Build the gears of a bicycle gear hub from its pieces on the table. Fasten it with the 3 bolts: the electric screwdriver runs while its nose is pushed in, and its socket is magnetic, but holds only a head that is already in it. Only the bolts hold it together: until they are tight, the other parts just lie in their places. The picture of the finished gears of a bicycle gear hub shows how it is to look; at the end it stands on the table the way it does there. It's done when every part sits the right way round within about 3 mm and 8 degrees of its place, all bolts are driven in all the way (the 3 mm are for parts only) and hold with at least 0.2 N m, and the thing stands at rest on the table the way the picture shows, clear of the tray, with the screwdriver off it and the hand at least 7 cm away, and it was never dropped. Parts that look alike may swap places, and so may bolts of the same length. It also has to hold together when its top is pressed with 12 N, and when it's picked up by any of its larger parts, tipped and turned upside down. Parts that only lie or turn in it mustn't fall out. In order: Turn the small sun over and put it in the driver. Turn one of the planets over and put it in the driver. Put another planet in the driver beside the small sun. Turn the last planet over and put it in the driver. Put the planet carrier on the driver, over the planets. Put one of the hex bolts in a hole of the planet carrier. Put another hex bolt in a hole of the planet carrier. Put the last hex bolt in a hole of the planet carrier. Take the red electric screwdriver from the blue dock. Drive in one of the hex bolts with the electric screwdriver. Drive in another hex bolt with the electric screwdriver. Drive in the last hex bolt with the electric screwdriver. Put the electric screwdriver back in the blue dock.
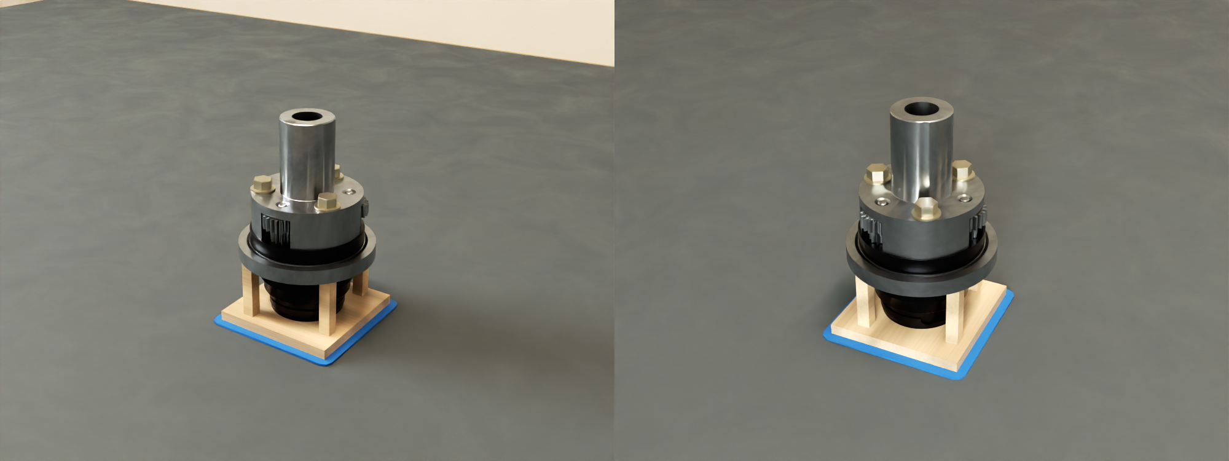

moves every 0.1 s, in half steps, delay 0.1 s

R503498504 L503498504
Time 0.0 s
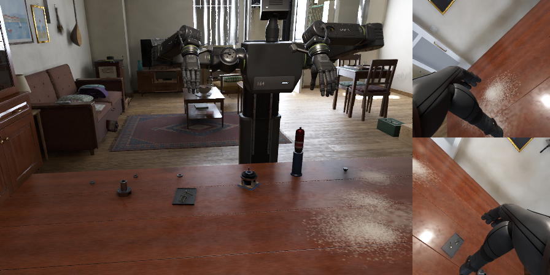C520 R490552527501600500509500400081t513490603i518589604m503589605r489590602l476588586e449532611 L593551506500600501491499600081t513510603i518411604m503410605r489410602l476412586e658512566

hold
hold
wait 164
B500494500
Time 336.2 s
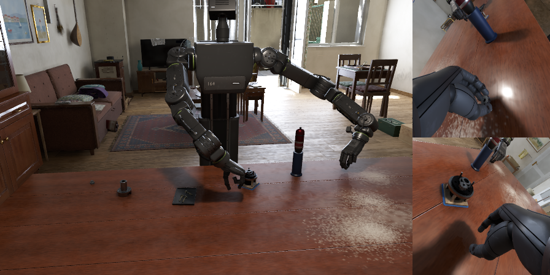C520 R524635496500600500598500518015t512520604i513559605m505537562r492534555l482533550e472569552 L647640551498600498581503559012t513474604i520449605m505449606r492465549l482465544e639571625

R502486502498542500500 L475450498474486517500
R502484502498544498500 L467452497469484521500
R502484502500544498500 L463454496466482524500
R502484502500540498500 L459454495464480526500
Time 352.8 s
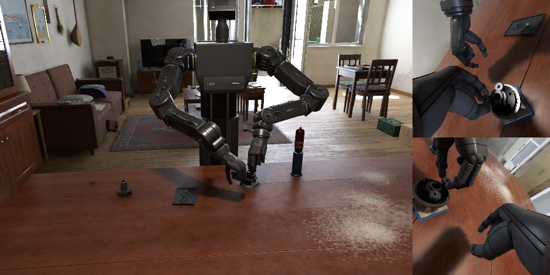C520 R525631496500600500597500475015t512520604i513559605m505537562r492534555l482533550e455573555 L544628519502600497540502592011t513474604i520449605m505450605r492465550l482465545e616573582

L498504502500496500500
L500502502498494498500t501495499
L498500502495492493500m500501500
L498500502492490487500
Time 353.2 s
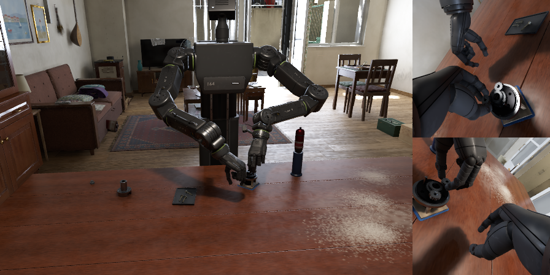C520 R525631496500600500597500475015t512520604i513559605m505537562r492534555l482533550e455573555 L544629519503600496537503593012t513474604i520449605m505450605r492465550l482465545e615575582

L497500505489488484500
L497500505489492486500
L498500502492508489500m500502499
L500500502497522492500
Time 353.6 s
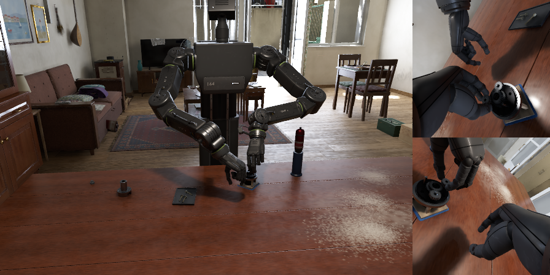C520 R525631496500600500597500475015t512520604i513559605m505537562r492534555l482533550e455573555 L544629519511599491533505594012t513474604i520449605m505450606r492465550l482465545e613576581

L502500500501534496500e515474493
L500500502502528498500
L500500502500508500500
L500500502498484502500
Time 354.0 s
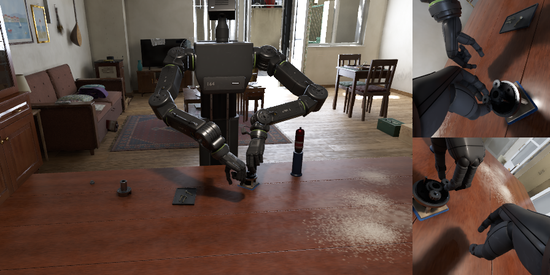C520 R525631496500600500597500475015t512520604i513559605m505537562r492534555l482533550e455573555 L544629519512599489547504588012t514474604i520449605m505450605r492465550l482465545e615573581

L500500502498470502500
L500498502498472502500
L498500502498492500500
L498500502500514498500
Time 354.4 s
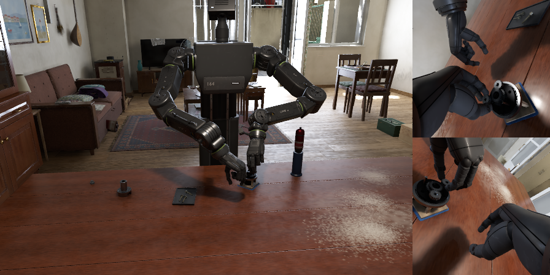C520 R525631496500600500597500475015t512520604i513559605m505537562r492534555l482533550e455573555 L544629519512599490535505593012t514474604i520449605m505450605r492465550l482465545e614576581

L500500500502530498500
L500500502502528498500
L500500502500508500500
L500500502498486500500
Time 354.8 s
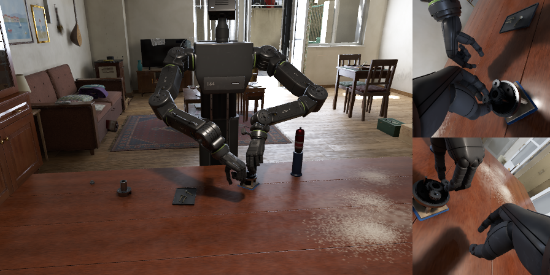C520 R525631496500600500597500475015t512520604i513559605m505537562r492534555l482533550e455573555 L544630519512599489547504588012t514474604i520449605m505450605r492465550l482465545e615574581

L498500502498470502500
L498500502498472502500e483514497
L498500502500492500500
L500498500500514498500
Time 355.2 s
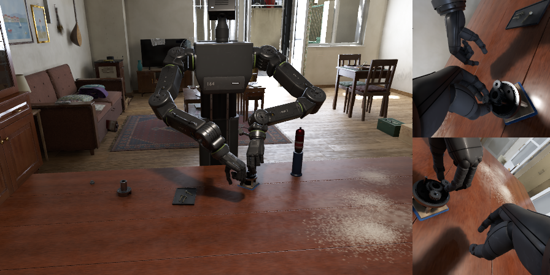C520 R525631496500600500597500475015t512520604i513559605m505537562r492534555l482533550e455573555 L544630519512599490535505593012t513474604i520449605m505450605r492465550l482465545e613576581

L500498502502530498500
L500498502502528498500
L500500502500508500500
L498500502498486502500l500501500
